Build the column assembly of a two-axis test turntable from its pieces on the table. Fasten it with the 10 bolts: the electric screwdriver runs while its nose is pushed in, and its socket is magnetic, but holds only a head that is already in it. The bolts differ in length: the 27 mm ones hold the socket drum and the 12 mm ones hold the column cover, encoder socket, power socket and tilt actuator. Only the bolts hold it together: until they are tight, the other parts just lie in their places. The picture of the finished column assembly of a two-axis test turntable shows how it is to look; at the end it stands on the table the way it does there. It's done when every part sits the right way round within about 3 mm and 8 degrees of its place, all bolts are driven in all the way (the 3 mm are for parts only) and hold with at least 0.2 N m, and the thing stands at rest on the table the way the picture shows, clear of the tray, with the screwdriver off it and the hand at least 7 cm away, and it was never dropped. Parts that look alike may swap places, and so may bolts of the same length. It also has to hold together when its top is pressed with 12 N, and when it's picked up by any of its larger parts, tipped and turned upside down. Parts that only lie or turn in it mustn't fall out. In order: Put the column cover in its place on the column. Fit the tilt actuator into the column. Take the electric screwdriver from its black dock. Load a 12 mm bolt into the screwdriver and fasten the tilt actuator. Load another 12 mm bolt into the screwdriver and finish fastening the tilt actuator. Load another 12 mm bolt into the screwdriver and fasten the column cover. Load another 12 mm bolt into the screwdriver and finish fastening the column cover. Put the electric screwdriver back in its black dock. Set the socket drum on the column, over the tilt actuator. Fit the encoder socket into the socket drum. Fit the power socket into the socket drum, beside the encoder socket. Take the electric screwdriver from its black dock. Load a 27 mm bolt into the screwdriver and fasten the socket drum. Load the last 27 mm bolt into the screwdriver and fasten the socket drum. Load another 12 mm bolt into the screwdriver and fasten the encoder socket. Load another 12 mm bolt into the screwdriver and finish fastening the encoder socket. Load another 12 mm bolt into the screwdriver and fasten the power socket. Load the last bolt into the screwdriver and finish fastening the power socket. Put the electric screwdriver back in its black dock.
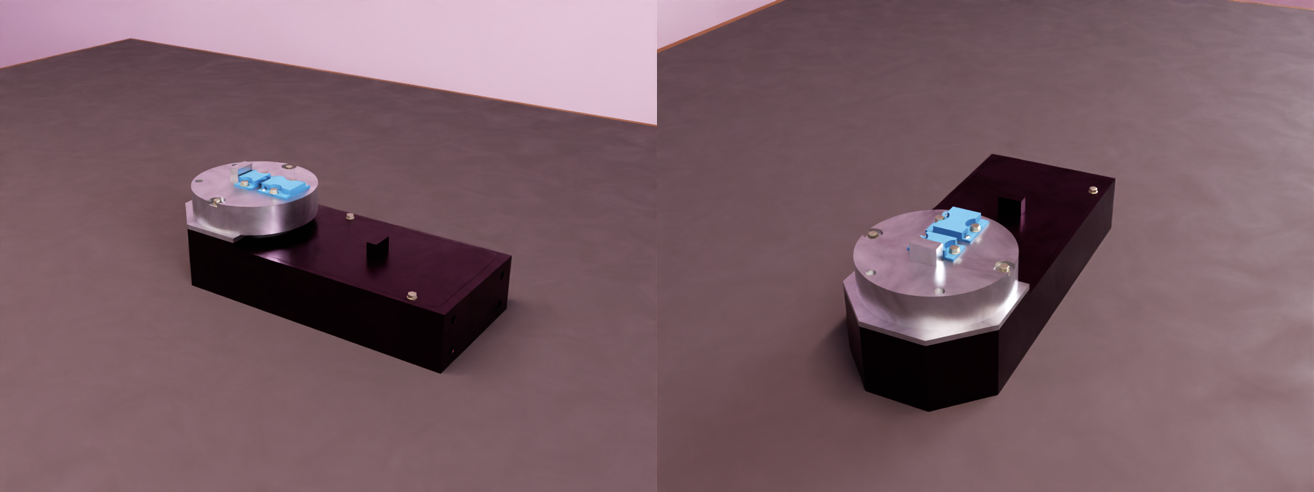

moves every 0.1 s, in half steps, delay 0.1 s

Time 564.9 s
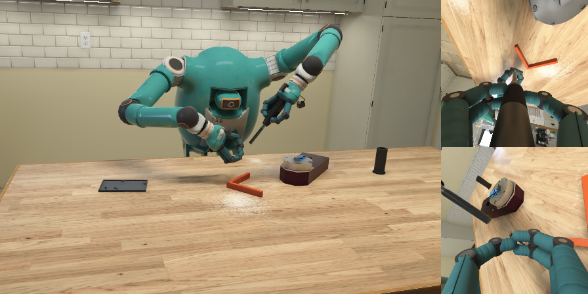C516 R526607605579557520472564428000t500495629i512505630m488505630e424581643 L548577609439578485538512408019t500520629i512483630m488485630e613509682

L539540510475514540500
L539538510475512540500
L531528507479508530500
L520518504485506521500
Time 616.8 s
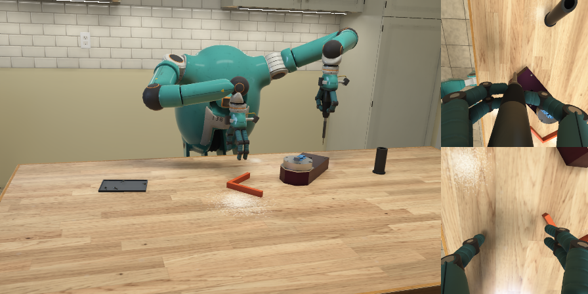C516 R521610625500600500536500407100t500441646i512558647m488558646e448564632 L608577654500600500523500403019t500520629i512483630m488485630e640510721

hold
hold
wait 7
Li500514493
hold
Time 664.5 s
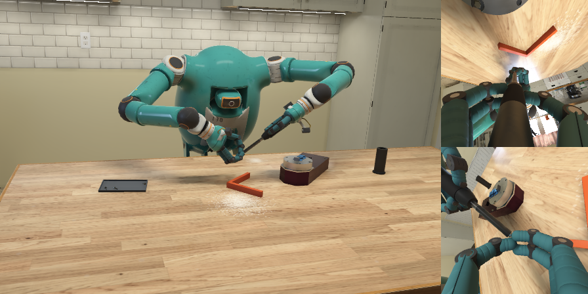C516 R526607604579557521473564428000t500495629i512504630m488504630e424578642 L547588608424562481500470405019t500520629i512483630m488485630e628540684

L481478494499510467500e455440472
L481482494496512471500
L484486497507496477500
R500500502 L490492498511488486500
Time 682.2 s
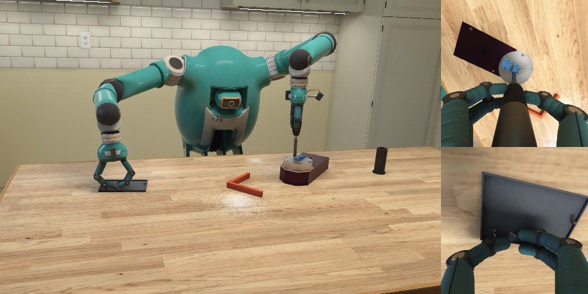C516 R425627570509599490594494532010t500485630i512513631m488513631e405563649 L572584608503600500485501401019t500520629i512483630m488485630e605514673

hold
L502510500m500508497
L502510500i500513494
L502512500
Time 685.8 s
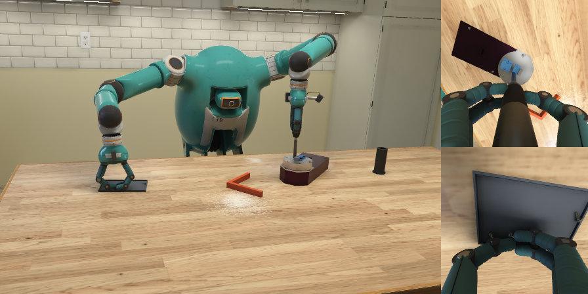C516 R425629570508599489596495526000t500492627i512508629m488508629e405564649 L572585608503600500485500401019t500520629i512483629m488485630e605515673

L502514500
Rt500506500i500495500m500497501
Rt500506500i500495500m500496501
hold
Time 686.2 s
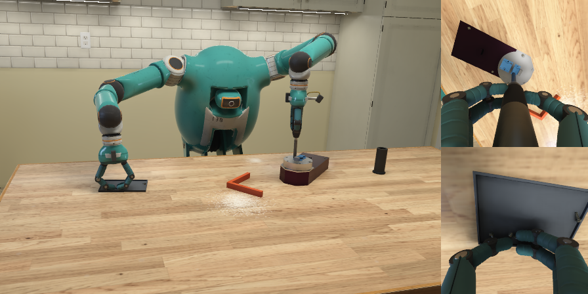C516 R425629570508599489596495526003t500489630i512510630m488509630e405564649 L572585608503600500485500401019t500520629i512483629m488485629e605515673

Rt500501499i500499500m500500501 Lt500486492
Rt500502498i500498499m500499500
Rt500504497i500497498m500497499 L500514502
Rt500505497i500496498
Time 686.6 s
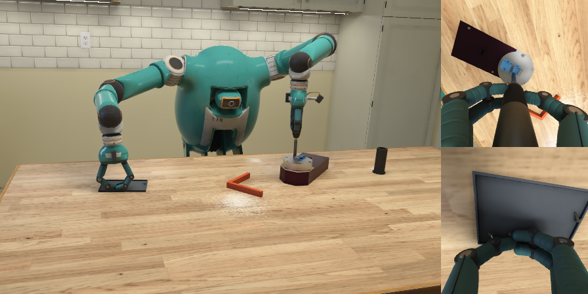C516 R425628570508599489596495526000t500494629i512506630m488506630e405564649 L572586608503600500485500401019t500520629i512483629m488485629e605515673

Rt500502499i500498499m500499499
Rm500499500
hold
hold
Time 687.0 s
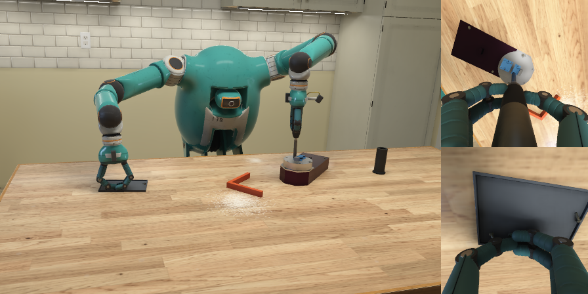C516 R425629570508599489596495526000t500495628i512505630m488505629e405564649 L572586608503600500486500401019t500520628i512482629m488485629e605515673

R500500498 L502512500502500500500
R500498498
R500494498 L502514500
R500490500
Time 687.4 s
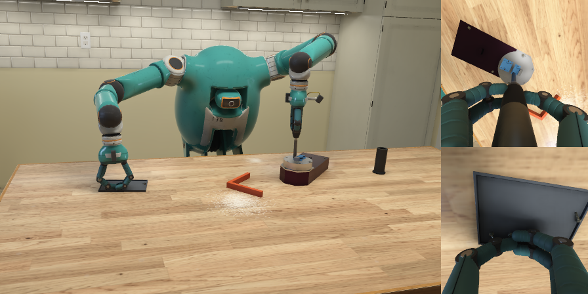C516 R425628570508599489596495526000t500495628i512505630m488505630e405564649 L572586608502600500485501401019t500520628i512482629m488485629e605515673

R500488500i500499500
R500490498
R503494497
R500498498
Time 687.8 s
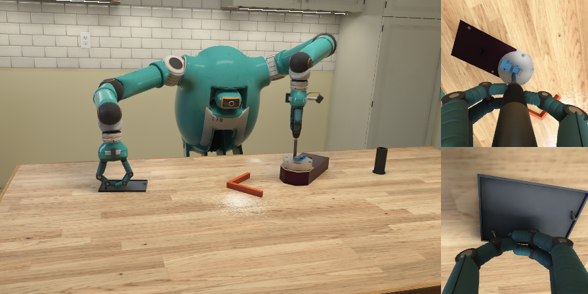C516 R425626570508599489596495526000t500495629i512505630m488505630e405563649 L572586608502600500485501401019t500520628i512482629m488485629e605515673

hold
R500500500
hold
hold
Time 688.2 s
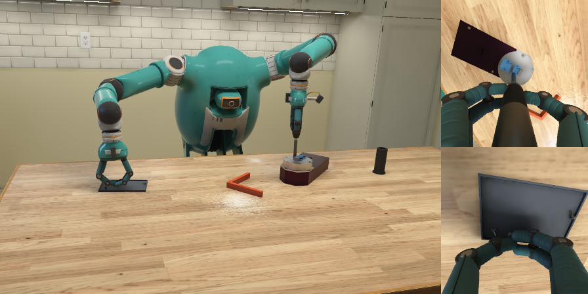C516 R425626570508599489596495526000t500495629i512505630m488505630e405563649 L572586608502600500485501401019t500520628i512482629m488485629e605515673

hold
hold
hold
hold
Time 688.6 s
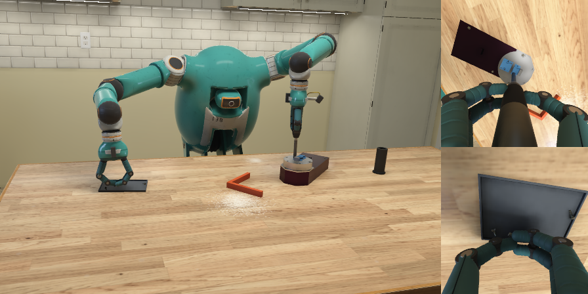C516 R425626570508599489596495526000t500495629i512505630m488505630e405563649 L572586608502600500485501401019t500520628i512482629m488485629e605515673

hold
hold
hold
hold
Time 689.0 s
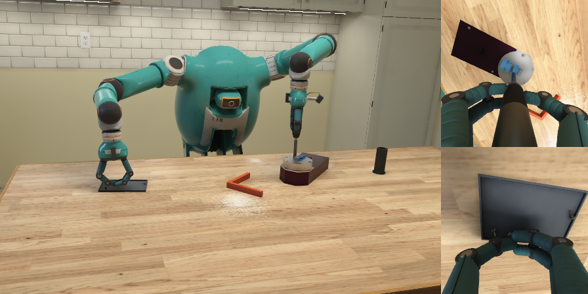C516 R425626570508599489596495526000t500495629i512505630m488505630e405563649 L572586608502600500485501401019t500520628i512482629m488485629e605515673

R500500498
R500492498 L502508502
R502482498 L502502500
R514472503503508497500 L500492500
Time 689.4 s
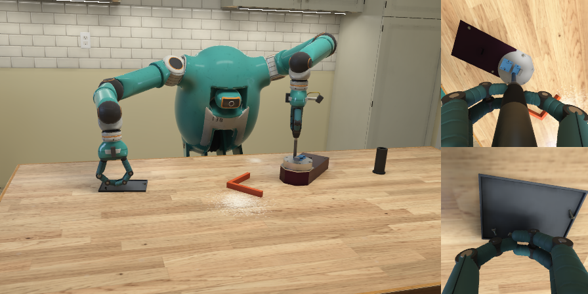C516 R425625570508599489596495526000t500495629i512505630m488505630e405563649 L572585608502600500485501401019t500520628i512482629m488485629e605515673

R528466510506520491500 L500480502
R552468517510536484500 L500464502
R575476524515550479500 L498446502499498504500
R587484531520560474500 L497456503497494516500
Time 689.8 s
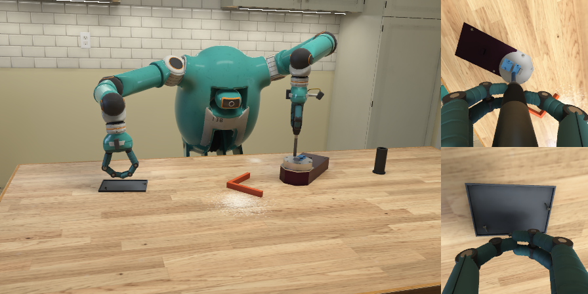C516 R432618571513599492599488511000t500495629i512505630m488505630e404561649 L572581608502600501485501401019t500520629i512483630m488485630e605513674

R591488532524564472500 L495470505494490529500
R593492532528564473500e507510497 L492488507493486543500
R593492532530564476500 L488502508490482555500
R593490532534564477500 L486510509491478561500
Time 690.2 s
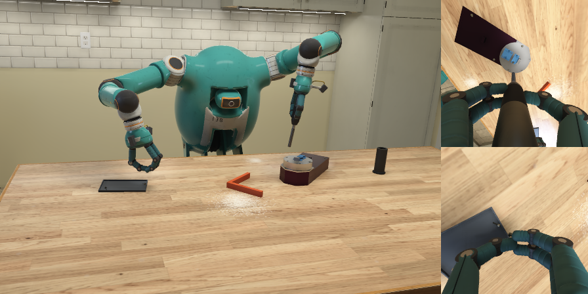C516 R452615579530595499588472462000t500495629i512505630m488505630e406563648 L570574609482598496493495400019t500520629i512483630m488485630e613513679

R593490532536560477500 L485510511494480564500
R593490532538558477500 L486512509496482565500
R595494533541560480500 L486516507498482565500e555564540
R595494533545558481500 L486520507499486561500
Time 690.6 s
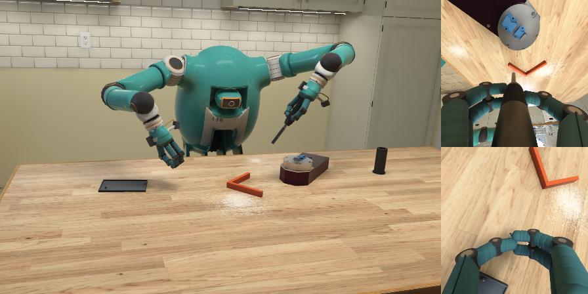C516 R473612586547588505555475420000t500495629i512505630m488505630e408567647 L566576611440579485512491401019t500520629i512483630m488485630e629525689

R595492533547556481500 L486526507500488557500
R593496534551552482500 L483544504501492541500
R593490532550550484500 L480542498501494525500i500513494
R591490534554550487500e523524489 L478534497
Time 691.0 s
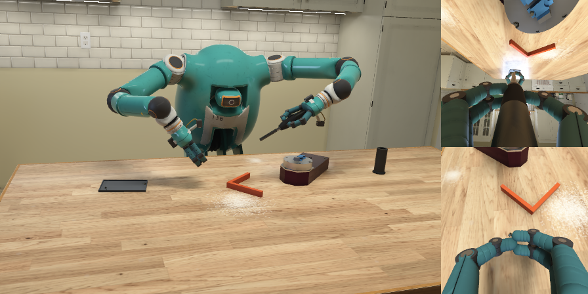C516 R495611594562578512515504401000t500495629i512505630m488505630e414572646 L562582612416550479524498403019t500520629i512483630m488485630e636540694

R591490534556548487500 L482522496e496512489
R587490531556542487500 L488508499
R584488530554538489500 L496498499
R563496522541528492500 L500502500500500500500
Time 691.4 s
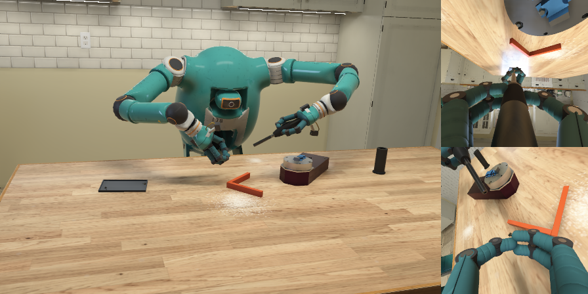C516 R516608601574565518483544412000t500495629i512505630m488505630e420578643 L558587611414546478525500403019t500520629i512483630m488485630e635544692

R542498513528518496500
R521500507515510497500 L500500500
R505500503
hold
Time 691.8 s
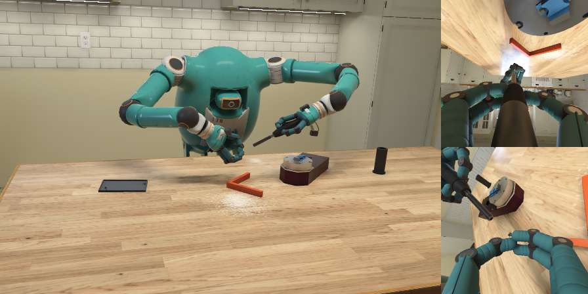C516 R526607605579558521472564428000t500495629i512505630m488505630e425581643 L558587611414546478525500403019t500520629i512483630m488485630e635544692

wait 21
Lm500509496
hold
hold
hold
hold
hold
hold
hold
hold
hold
hold
hold
hold
hold
hold
Li500513493
Lt500487493
hold
L498500500496502499500
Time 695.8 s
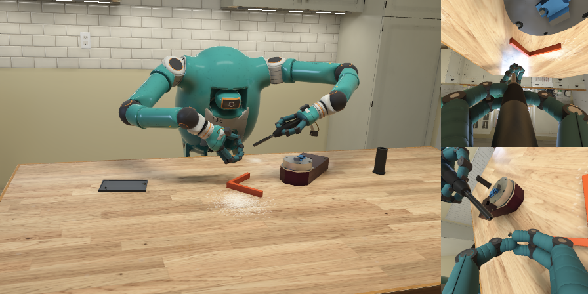C516 R526607605579557521472564428000t500495629i512505630m488505630e425582643 L558587611414546478525500403019t500520629i512483630m488485630e635544692

L492504498488504497500
L486510499480508496500
L480514498475510495500
L478516497475510495500
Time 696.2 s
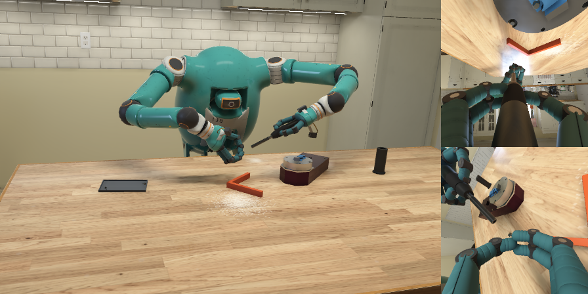C516 R526607605579557521472564428000t500495629i512505630m488505630e425582643 L556589611414545477520489403019t500520629i512483630m488485630e635546692

L480514498478508495500
L484508497487506495500
L488506497495502497500
L492502498498500500500
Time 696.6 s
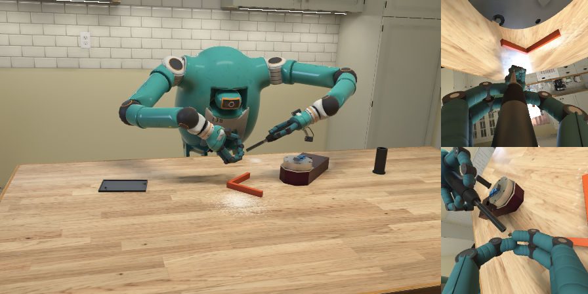C516 R526607605579557521472564428000t500495629i512505630m488505630e425582643 L552591610414545476514475404019t500520629i512483630m488485630e634549690

L494504499
hold
L498502500
L496500499
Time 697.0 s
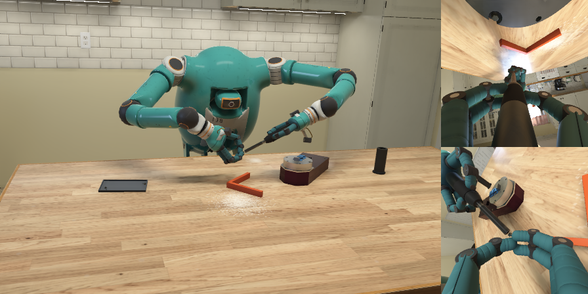C516 R526607605579557521472564428000t500495629i512505630m488505630e425582643 L551592610414545475514475404019t500520629i512483630m488485630e633550690

L496498499500500498500
L494492499501500494500
L492488498502500492500
L488482497503500484500
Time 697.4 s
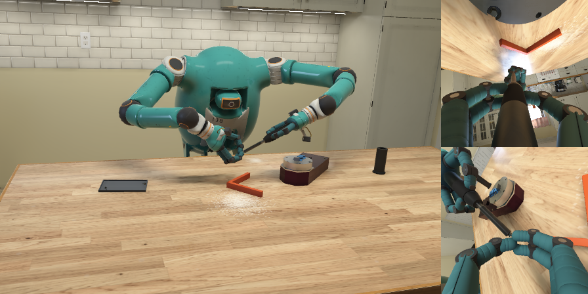C516 R526607605579557521472564428000t500495629i512505630m488505630e425582643 L549592610415547476514475404019t500520629i512483630m488485630e633549689

L484478497507500475500
L480472496511498470500
L480474496515494468500
L480476496509500469500e454426474
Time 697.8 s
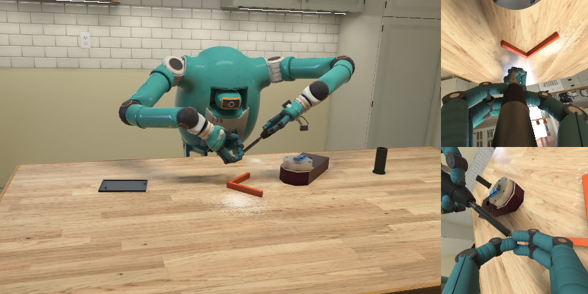C516 R526607605579557521472564428000t500495629i512505630m488505630e425582643 L546587609426564478510479403019t500520629i512483630m488485630e628537685

Re500494500 L480478496497512467500
L483482494498510471500e456450478
L488498497513494478500
L489480496509490488500
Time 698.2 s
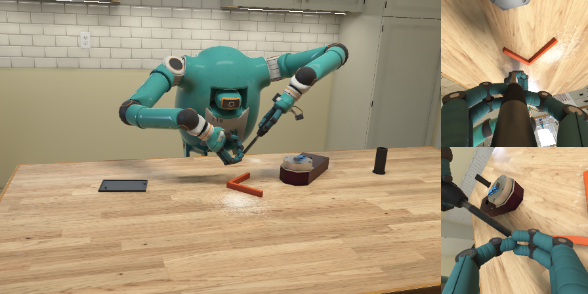C516 R526608605579557521472564428000t500495629i512505630m488505630e425582643 L542585608441579483503480402019t500520629i512483630m488485630e619524679

L496496501501498494500
L502500500
L504496501
L506492501
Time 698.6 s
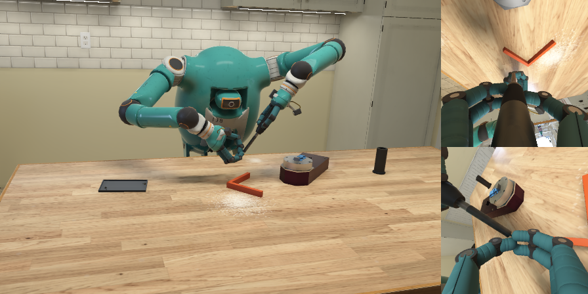C516 R526607605579557521472564428000t500495629i512505630m488505630e425581643 L542583608445582483504482402019t500520629i512483630m488485630e615520678

L507488504
L511482504
L516476503
L512480503
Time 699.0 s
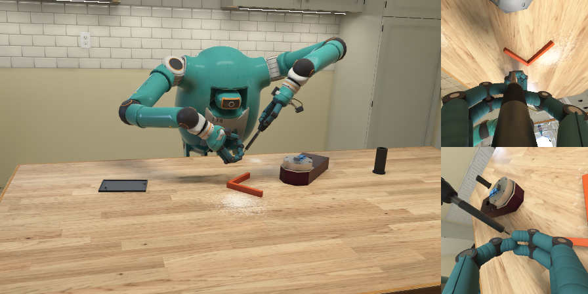C516 R526607605579557521472564428000t500496628i512504630m488505630e425581643 L544580608445582483504482402019t500520629i512483630m488485630e617519679

L506490501
hold
hold
hold
hold
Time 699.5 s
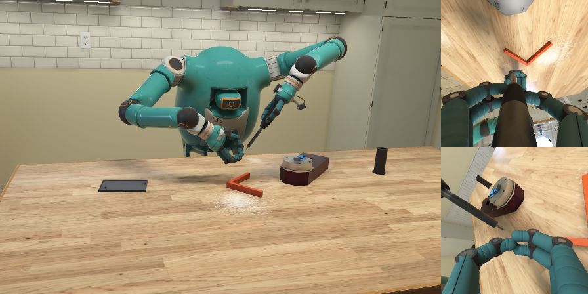C516 R526607605579557521472564428000t500496628i512504630m488505630e425581643 L545578608445582483504482402019t500520629i512483630m488485630e617518680

hold
hold
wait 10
Lm500509495
hold
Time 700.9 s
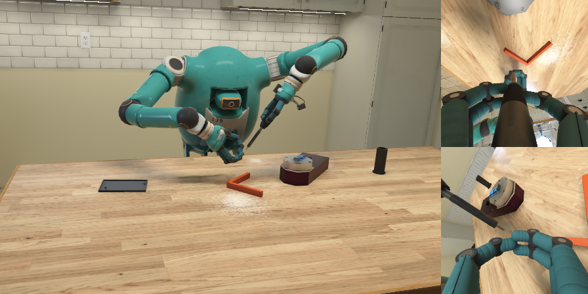C516 R526607605579557521472564428000t500496628i512504630m488505630e425581643 L545578608445582483504482402019t500520629i512483630m488485630e617518680

hold
hold
hold
hold
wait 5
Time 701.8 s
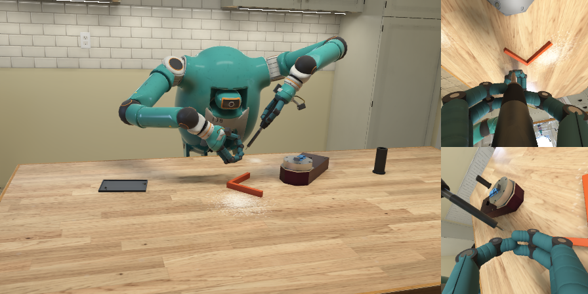C516 R526607605579557521472564428000t500496628i512504630m488505630e425581643 L545578608445582483504482402019t500520629i512483630m488485630e617518680

hold
hold
R498498500t500501500 L502498500
R492494498t500498500i500502500m500502500 L508492500500500498500
R482488496t500493501i500506501m500506501 L520486500502500492500
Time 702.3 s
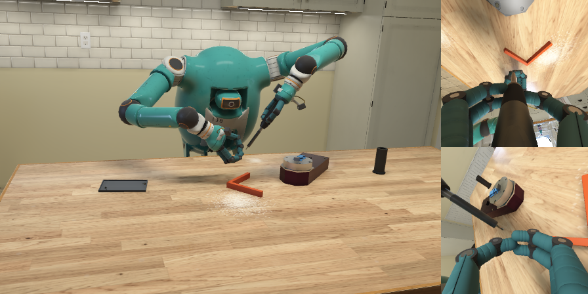C516 R526607605579557521472564428000t500495629i512504630m488505630e424581643 L545578609445582483504482402019t500520629i512483630m488485630e617518680

R464480496495498505500t500490502i500509501m500508501 L542478497507500479500
R447476501491494512500t500492501 L562478495509500465500
R428474509483490521500m500504500 L577480492512502455500
R416476519477486530500 L590486489515500450500
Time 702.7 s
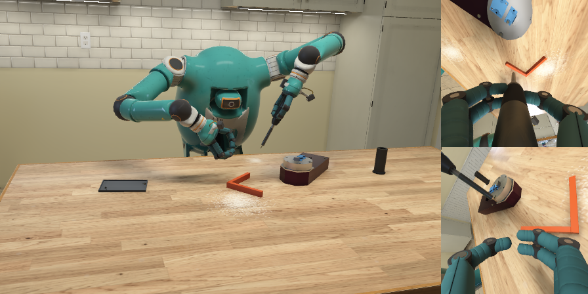C516 R516603604575563520471558424009t500486630i512512631m488512631e420577643 L556574608462591487501487401019t500520629i512483630m488485630e615514681

R409476525474480537500 L588490488515500450500
R406480527473478539500 L578496490512500453500
R407478525475476542500e460432516 L555508493509500467500
R406478527477474542500 L533518497506500481500
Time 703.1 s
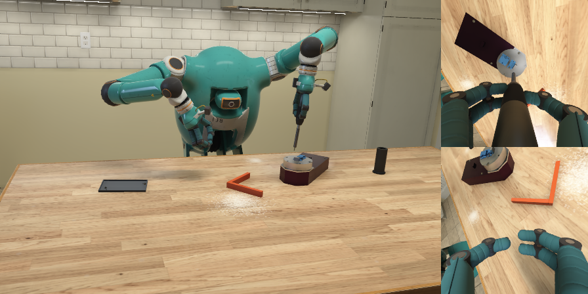C516 R495598610552584513470533410010t500485630i512513631m488513631e408564646 L575573606495600497498497400019t500520629i512483630m488485630e606509677

R408478527479474542500 L516528499502500490500
R408482527481472543500 L504530501
R411480526483472543500 L500520500
R419482524488476538500 L500512502
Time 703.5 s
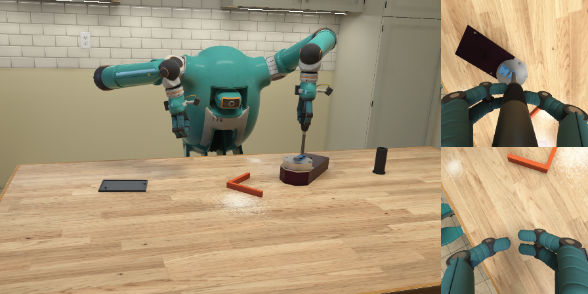C516 R474594615520598505483509402010t500485630i512513631m488513631e401551651 L578579605501600499498499400019t500520629i512483630m488485630e605511675

R441488518492482529500
R463492512494488519500
R482496506498494510500
hold
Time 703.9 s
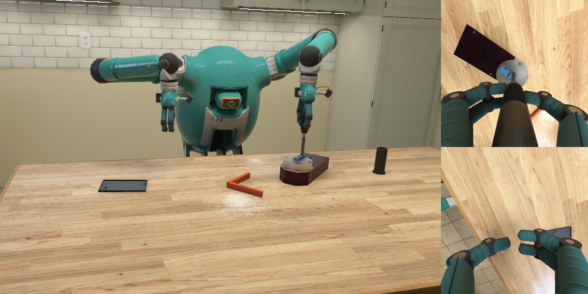C516 R462591619501600500494500400010t500485630i512513631m488513631e397545655 L578580606501600499498499400019t500520629i512483630m488485630e605511675

hold
R500500500
hold
hold
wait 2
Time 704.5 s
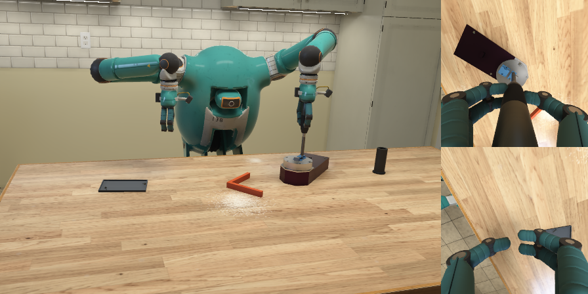C516 R462591619500600500494500400010t500485630i512513631m488513631e397545655 L578580606501600499498499400019t500520629i512483630m488485630e605511675

hold
hold
hold
hold
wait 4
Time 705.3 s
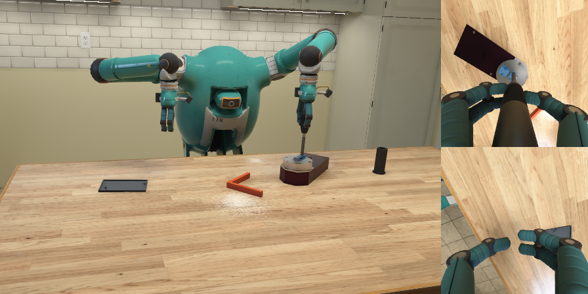C516 R462591619500600500494500400010t500485630i512513631m488513631e397545654 L578580606501600499498499400019t500520629i512483630m488485630e605511675

hold
hold
hold
hold
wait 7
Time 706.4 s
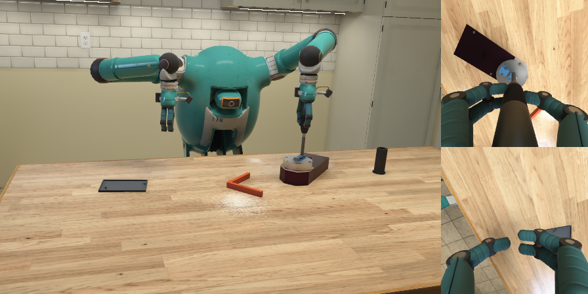C516 R462591619500600500494500400010t500485630i512513631m488513631e397545654 L578580606501600499498499400019t500520629i512483630m488485630e605511675

hold
hold
hold
hold
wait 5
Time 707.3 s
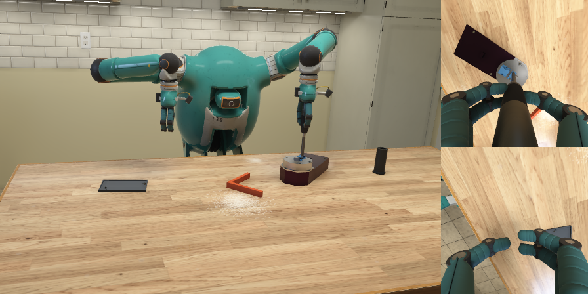C516 R462591619500600500494500400010t500485630i512513631m488513631e397545654 L578580606501600499498499400019t500520629i512483630m488485630e605511675

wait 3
L498498498
hold
L498500500
L500502500
